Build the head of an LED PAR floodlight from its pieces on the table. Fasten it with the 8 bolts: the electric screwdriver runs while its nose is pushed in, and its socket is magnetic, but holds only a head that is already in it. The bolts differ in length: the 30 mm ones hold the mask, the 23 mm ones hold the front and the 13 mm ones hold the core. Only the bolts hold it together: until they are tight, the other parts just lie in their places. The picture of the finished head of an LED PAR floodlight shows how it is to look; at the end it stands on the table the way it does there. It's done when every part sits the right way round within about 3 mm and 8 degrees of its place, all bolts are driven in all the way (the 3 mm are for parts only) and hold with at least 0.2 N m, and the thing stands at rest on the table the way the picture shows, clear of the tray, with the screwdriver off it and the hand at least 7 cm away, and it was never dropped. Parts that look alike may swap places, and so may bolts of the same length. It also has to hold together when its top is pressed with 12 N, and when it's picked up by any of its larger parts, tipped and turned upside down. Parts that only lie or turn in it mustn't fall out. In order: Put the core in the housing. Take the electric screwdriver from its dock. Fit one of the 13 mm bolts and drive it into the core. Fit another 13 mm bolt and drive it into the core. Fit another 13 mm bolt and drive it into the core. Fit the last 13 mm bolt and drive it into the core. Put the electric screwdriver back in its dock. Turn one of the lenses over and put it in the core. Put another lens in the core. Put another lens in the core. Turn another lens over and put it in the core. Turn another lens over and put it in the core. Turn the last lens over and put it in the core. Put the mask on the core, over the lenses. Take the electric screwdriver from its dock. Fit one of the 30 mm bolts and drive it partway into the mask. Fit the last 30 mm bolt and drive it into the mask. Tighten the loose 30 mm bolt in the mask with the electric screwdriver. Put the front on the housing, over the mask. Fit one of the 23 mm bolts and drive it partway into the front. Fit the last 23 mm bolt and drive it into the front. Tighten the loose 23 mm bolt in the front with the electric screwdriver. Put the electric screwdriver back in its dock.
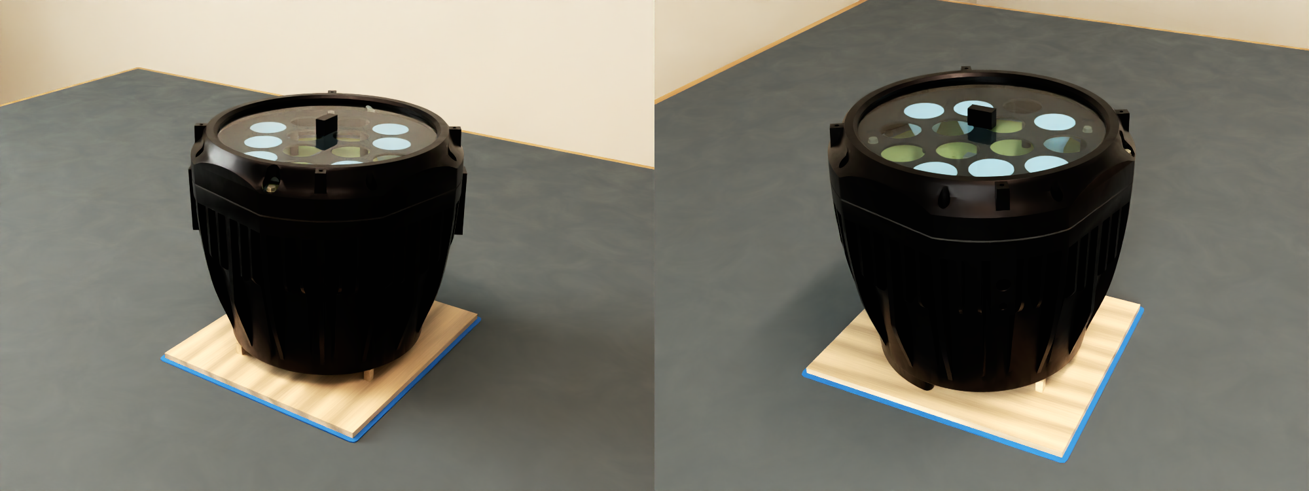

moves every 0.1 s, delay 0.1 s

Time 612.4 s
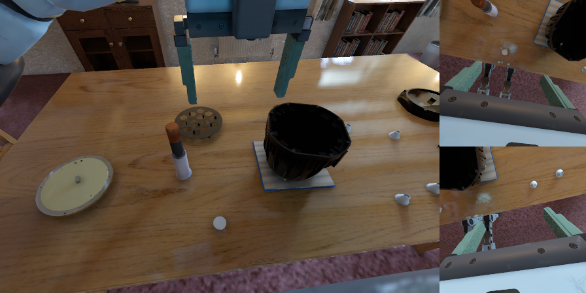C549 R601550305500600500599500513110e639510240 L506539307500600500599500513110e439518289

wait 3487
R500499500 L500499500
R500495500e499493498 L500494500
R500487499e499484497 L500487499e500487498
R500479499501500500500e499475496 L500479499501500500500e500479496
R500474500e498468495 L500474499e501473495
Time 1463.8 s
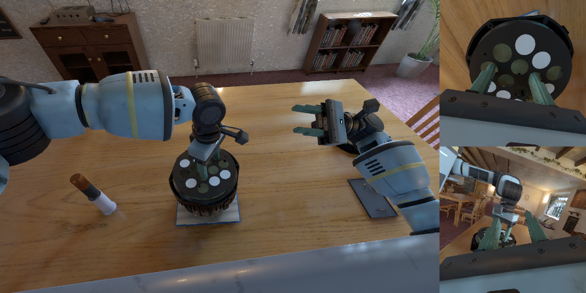C549 R546576339404474487501451587046e611602271 L492615330500600500456500410064e424543298

L501501500500501500500
hold
hold
hold
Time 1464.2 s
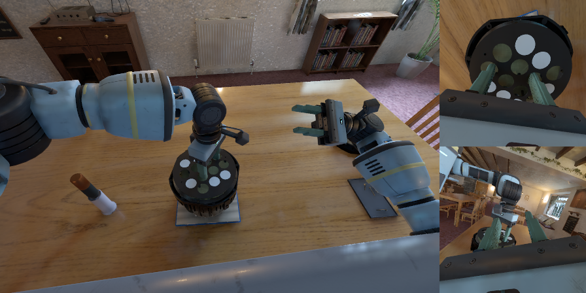C549 R546576339404474487501451587046e611602271 L493615330500600499455499411064e424543299

hold
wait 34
L500500500
L501498501500500499500
hold
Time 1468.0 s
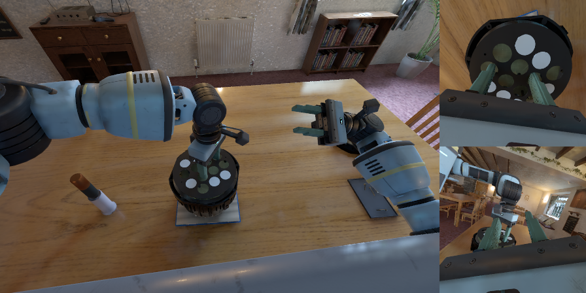C549 R546576339404474487501451587046e611602271 L493615330500600499455499411064e424543298

L499501501
hold
L500500500
L501500500
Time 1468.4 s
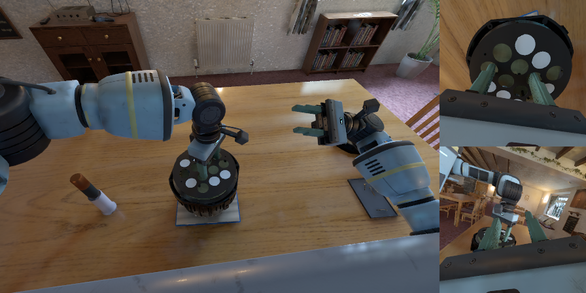C549 R546576339404474487501451587046e611602271 L493615330500600500455500411064e424543298

L501501501
L500501501
L499500500
L500500499
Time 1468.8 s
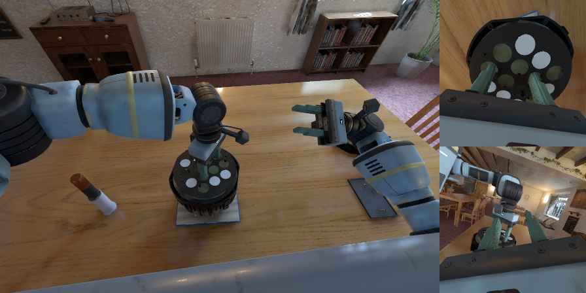C549 R546576339404474487501451587046e611602271 L493615330500600499455500411064e424544299

L501501500
hold
L500500500
hold
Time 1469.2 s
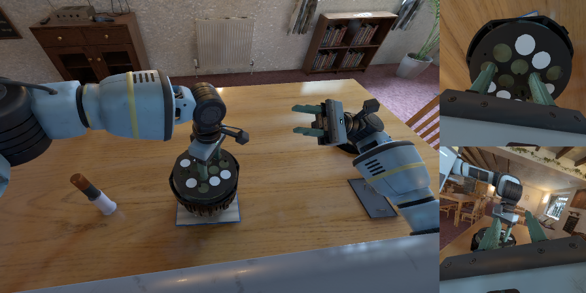C549 R546576339404474487501451587046e611602271 L493615330500600499455500411064e424544299

L500501499
hold
L500499500
hold
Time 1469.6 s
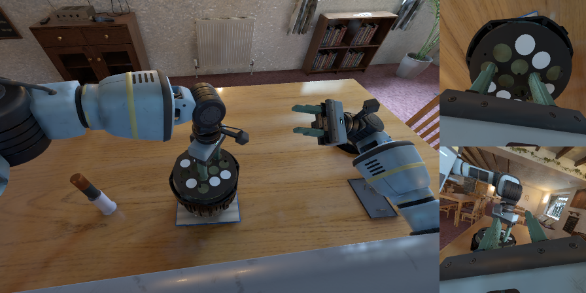C549 R546576339404474487501451587046e611602271 L493615330501600499455500411064e424544298

L499501501
hold
hold
L500500500
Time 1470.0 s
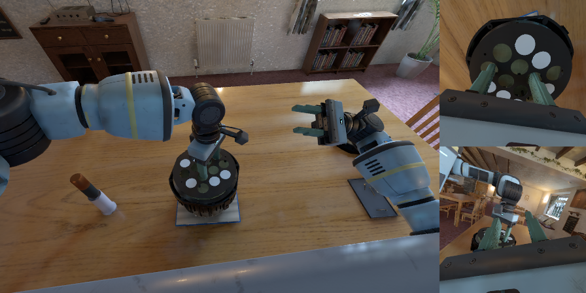C549 R546576339404474487501451587046e611602271 L493615330501600499455500411064e424544298

hold
L500500500500501500500
hold
hold
hold
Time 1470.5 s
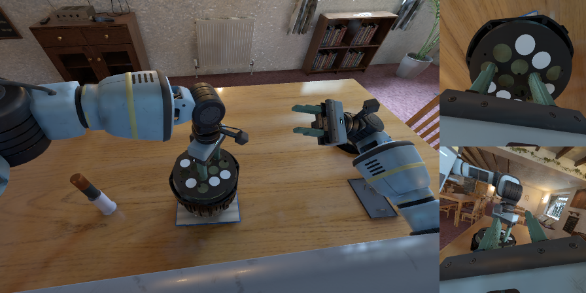C549 R546576339404474487501451587046e611602271 L493615330501600499454500411064e424544298

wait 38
L500500499
hold
hold
hold
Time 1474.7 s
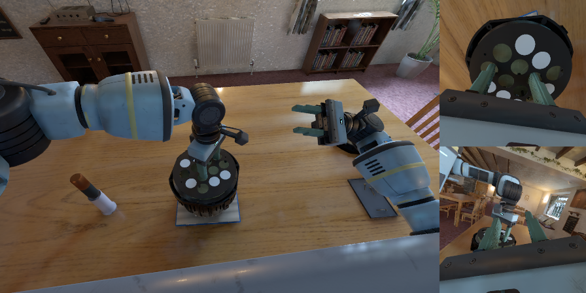C549 R546576339404474487501451587046e611602271 L493615330501600499454500411064e424544298

hold
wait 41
L500500500500499500500
L500500499
hold
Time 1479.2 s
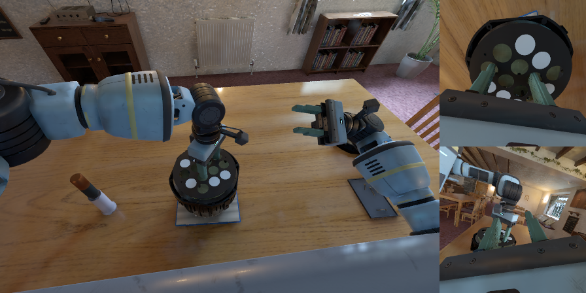C549 R546576339404474487501451587046e611602271 L493615330501600499455500411064e424544298

L499501499
L499501500
hold
hold
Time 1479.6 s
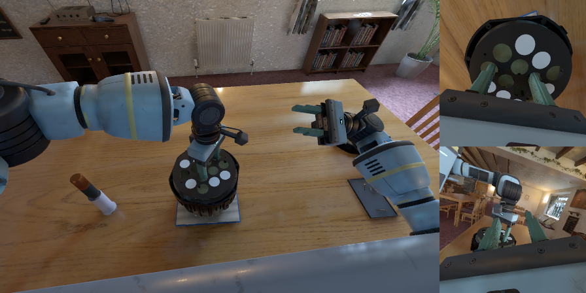C549 R546576339404474487501451587046e611602271 L492615330501600499455500411064e423544298

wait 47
L500501501
hold
L500501501
hold
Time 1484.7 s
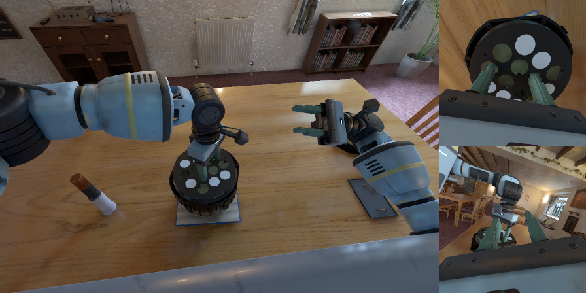C549 R546576339404474487501451587046e611602271 L492615330501600499455500411064e424544298

hold
hold
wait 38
L500501500500500500514
L500501500500500500505
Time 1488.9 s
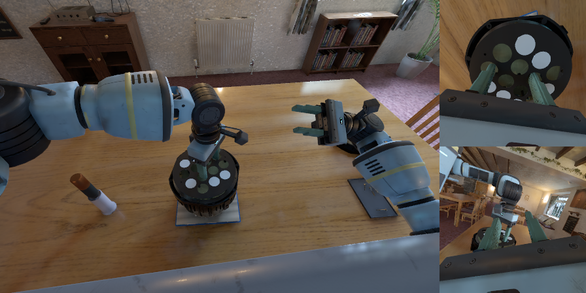C549 R546576339404474487501451587046e611602271 L492615330501600499455500411064e424544298

hold
hold
hold
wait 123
Re505495500
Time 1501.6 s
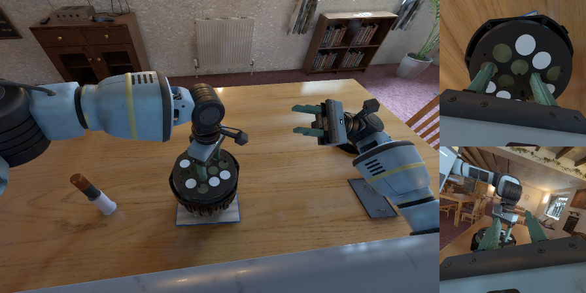C549 R546576339404474487501451587046e611602271 L492615330501600499455500411069e424544298

hold
Re505495500
hold
hold
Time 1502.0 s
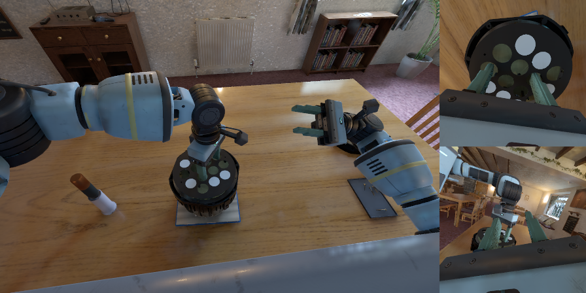C549 R546576339404474487502451587046e613600271 L492616330501600499455500411069e424544298

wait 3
R500500500500500500470
R504503499500501497500 L500499500
R509508498499501494500e506499494 L500497500
R516515495498502490500e509499489 L500492500
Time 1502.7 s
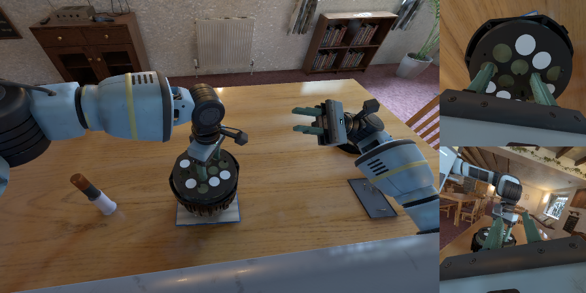C549 R546577339404476488501451587028e614600270 L492616330501600499455500411069e424544298

R522521493497504486500 L499487501
R528525493496505482500 L496481500500498500500
R532530492495505479500 L491479499500494500486
R537532491495505476500 L483477498500488500500e483484495
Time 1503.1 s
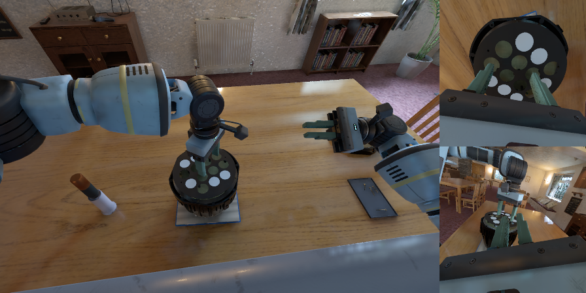C549 R555586337400496494496456589016e621596264 L492610330501600499456500410069e422541298

R540532490495506475500 L475478496499483500500
R541532490495506475500e528465480 L467480494499477500500
R540533490495506476500 L460482493500471500500
R541533491496506476500 L457485494500468501500e463486483
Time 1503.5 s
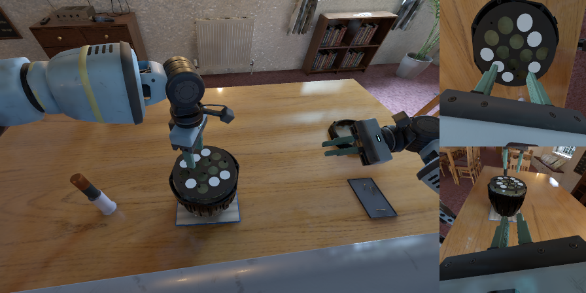C549 R572600333405532502490465593016e634583255 L481600328501600499480499402055e412535295

R543532491495506475500 L457489494499468501500
R544532489495506475500 L456491494499468500500
R543532487495506475500e513459491 L453491494500468500500
R542531488495505475500 L451495493500467501500e465494474
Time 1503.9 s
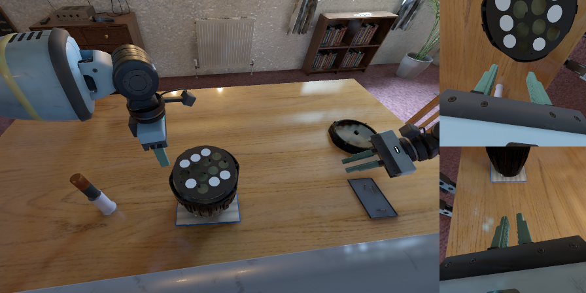C549 R591614328424564506488476596016e642568248 L462595325501600500529499404055e395530286

R542529490495505476500 L451500493499467501500
R544530489495506476500 L452504495499468500500
R547531487495507475500 L454509495499468500500
R546529486495506475500e500480504 L455511493500467501500e475504473
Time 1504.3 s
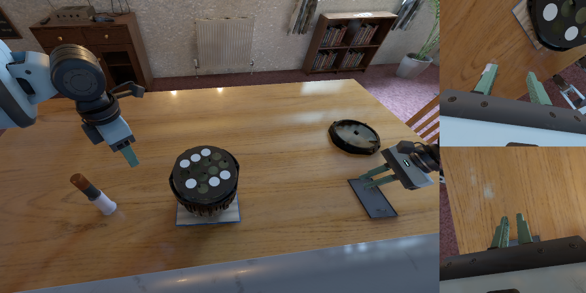C549 R610628323453588506490488599016e645552248 L440594323501600500571499430055e380530274

R543527486495506476500 L455511490500467501500
R538524488496505479500 L456512490500468500500
R533521490497504483500 L457515492499469500500
R525515493497504487500 L462513495499473501500e486506479
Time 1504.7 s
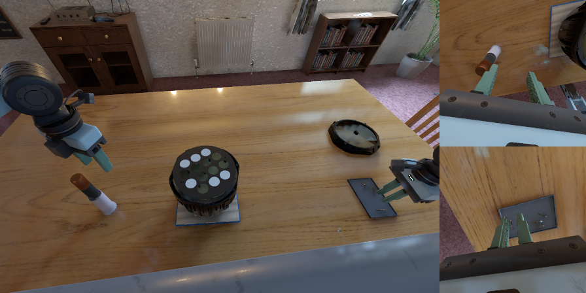C549 R629640318486599502496497600016e645549249 L421599319501600500596499473055e369533262

R516510495498503491500 L468509497500478501500
R508505498 L477506498500484501500
L484505498500489500500
L492503498500495500500
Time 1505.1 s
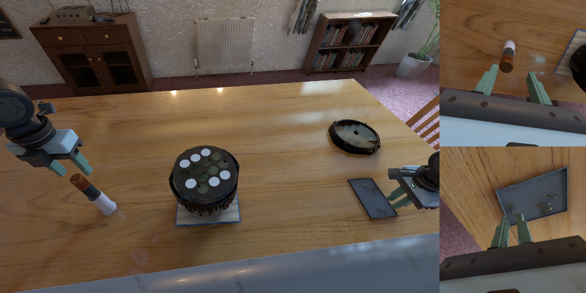C549 R637644315500600500500500600016e645554247 L407604317500600500600500507055e364536254

L497501499
hold
hold
hold
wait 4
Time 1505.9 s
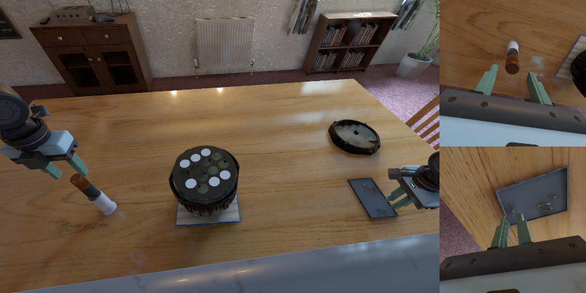C549 R637644315500600500500500600016e645554247 L404604317500600500599500512055e364537253

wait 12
L500502500
L499505500
L499510500
L500516500
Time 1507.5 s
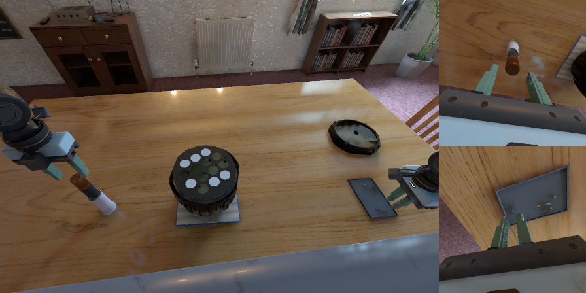C549 R637644315500600500500500600016e645554247 L404606317500600500599500512055e364537253

L500523500
L500528500e502507505
L500529499
L500527499
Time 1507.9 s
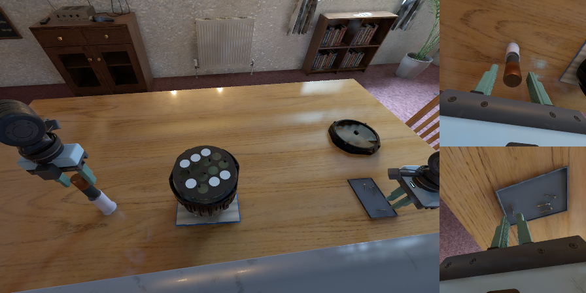C549 R637644315500600500500500600016e645554247 L404617317500600499599500512055e364540254

L500523500
L500518501
L500513500
L500508500
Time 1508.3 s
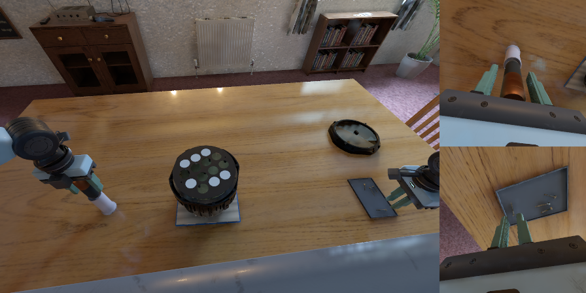C549 R637644315500600500500500600016e645554247 L404626317500600500599500512055e365544256

L500504500
hold
hold
L500500500500499500460
L500500500500499500460
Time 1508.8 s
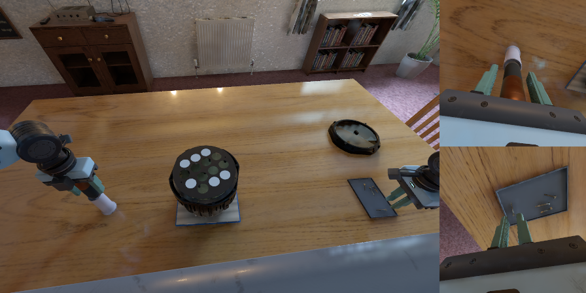C549 R637644315500600500500500600016e645554247 L404628317500600500599500512055e365545257

L500500500500500500460
L500500500500500500460
hold
hold
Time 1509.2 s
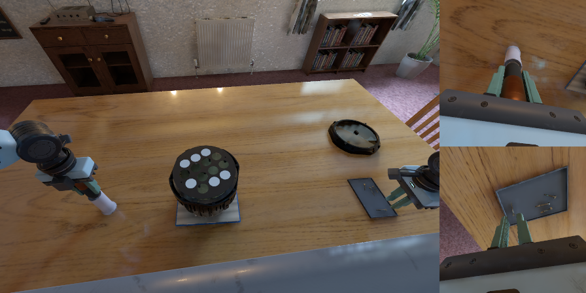C549 R637644315500600500500500600016e645554247 L404628317500600500599500513031e365545257

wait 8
L500499500
L500497499
L500492500
L500486500
L500479501e499490497
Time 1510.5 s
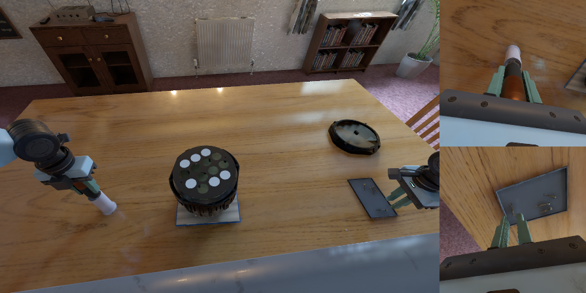C549 R637644315500600500500500600016e645554247 L404626316500600500599500513031e365544256

Re500497501 L500472501
L500466501
L499463501
R500500499 L498462502e499485495
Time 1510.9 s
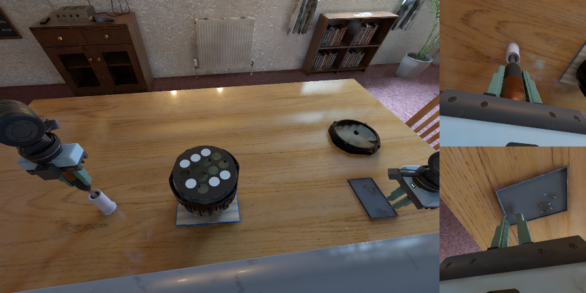C549 R637644315500600500500500600016e645554247 L404613317500600500599500513031e364540254

L499465502
L500471501
L501479500
L501487500
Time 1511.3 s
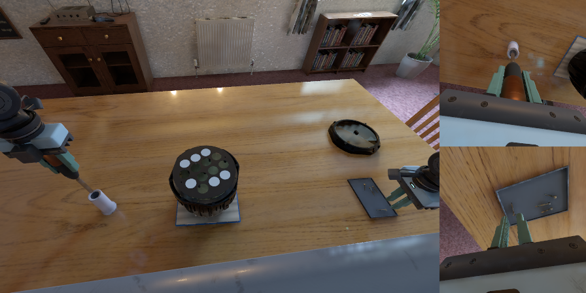C549 R637645315500600500500500600016e645554247 L404599317500600500599500513031e364535252

hold
hold
L500499500
hold
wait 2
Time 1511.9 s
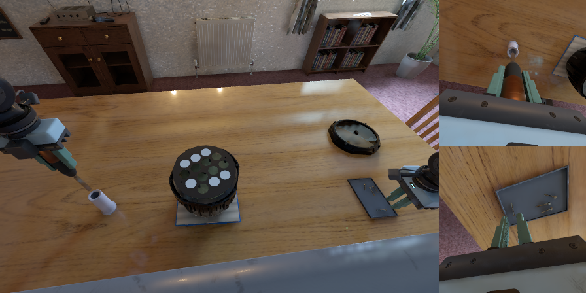C549 R637645315500600500500500600016e645554247 L404597317500600500599500513031e364534252

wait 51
R500500500500500499494
R500502500
R500506500
R501510500
R501513500
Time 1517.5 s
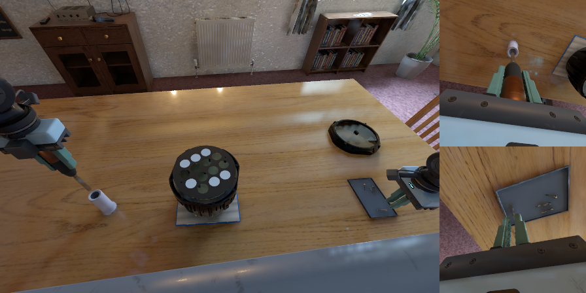C549 R637646315501600500500500600009e645556247 L404597317500600500599500513031e364534252

R500516500
R500518500
R500517500
R501513500
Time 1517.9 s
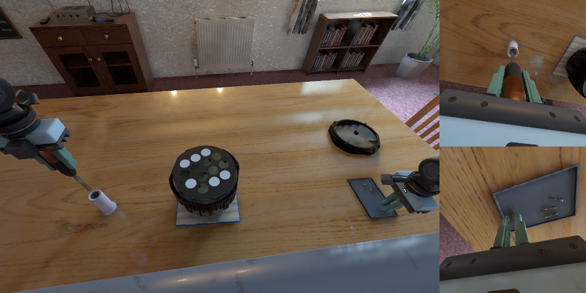C549 R637652315501600500500500600009e643565245 L404597317500600500599500513031e364534252

R501510499
R501507499500501500500
R500505500
R500503501
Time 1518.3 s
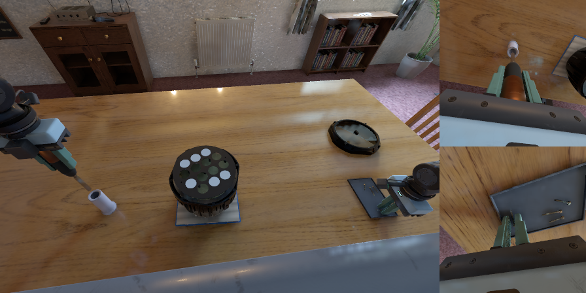C549 R638657315500600500500500600009e642569245 L404597317500600500599500513031e364534252

hold
hold
R500501500500500500491
hold
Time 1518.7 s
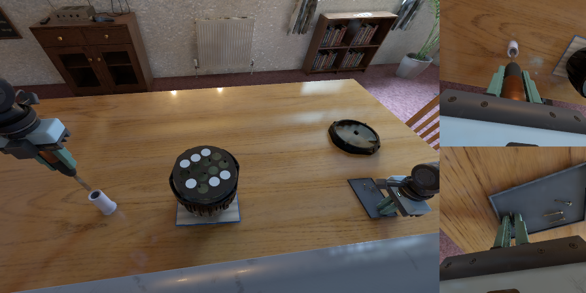C549 R638658315500600499501500600009e642570245 L404597317500600500599500513031e364534252

hold
hold
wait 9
R501498499 L505497500500500499500
R501495499 L511494500500500498500
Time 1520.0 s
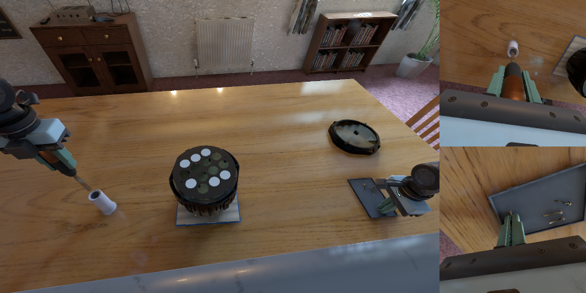C549 R638658315501600500501500600002e642570245 L404597317500600500599500513031e364534252

R497490500499503500500 L520489500501500497500
R491486500497506500500 L528485501501500495500
R483482501494512500500 L536480502501500493500e508489511
R475480501491518500500 L543475503501500492500
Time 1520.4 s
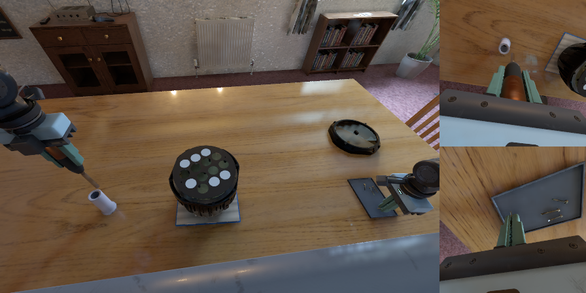C549 R636654315501600498505502600002e643568246 L412593318505600501599495513031e365533254

R469479501488524500500 L547472503501500491500
R463479501486528499500 L548472503501500491500
R459479501485531499500 L549475503501500491500e514489517
R457479502484532499500 L550478502501501491500
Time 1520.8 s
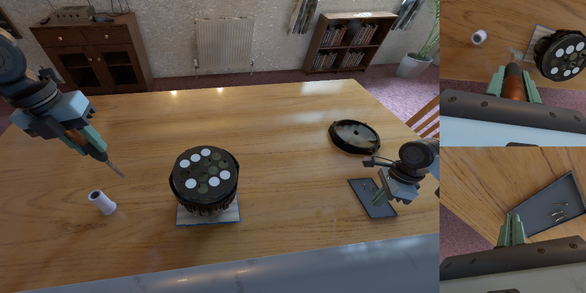C549 R623645316498598481539518590002e639575251 L432581319518598502598482513031e370528261

R456479502484532500500e485510527 L551481501501500491500
R456478502484532500500e490497526 L552484502501500490500
R456478501484533499500e493493523 L551490502501500490500
R454480500484533499500e495493519 L550497501501500491500
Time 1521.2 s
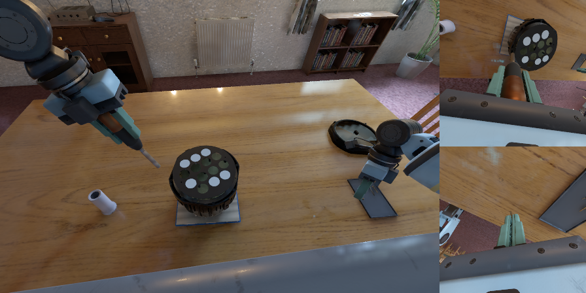C549 R604635317485592463576535555002e633580263 L455573320531595504594469512031e378524269

R454478502485533500500e495493516 L550497501502500491500
R455478503485533500500 L551497502502500491500
R456479504484533500500 L552497502501500491500
R457481504484533500500 L552498502501500491500e526501520
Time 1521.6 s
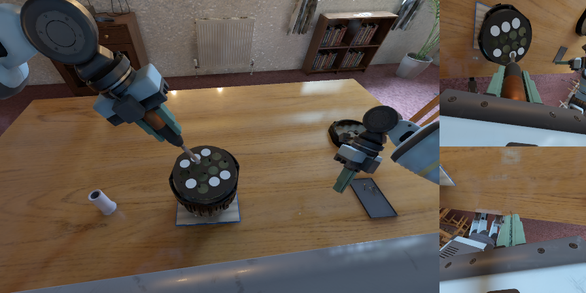C549 R584626317466582455592540504002e630578270 L477571320543590505589456511031e387523278

R456480505485533500500e497503503 L548498503502500491500
R455478505485533499500 L541498503502500492500
R455477506485533499500 L531498503501499494500
R456480506484533500500 L521501502500499496500
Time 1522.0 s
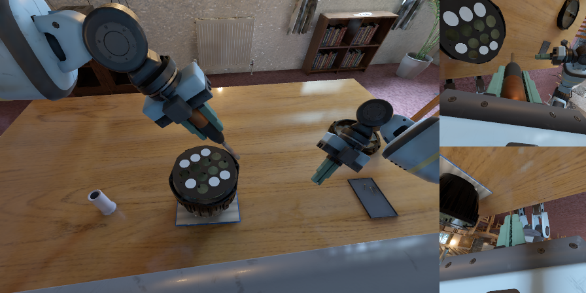C549 R564616319445573459581533451002e627580272 L498570321554584507583445510031e398524286

R456480507485534500500e497507498 L512500502
R456481507485533499500
R458483507486530500500 L500499500
R459486507488526500500
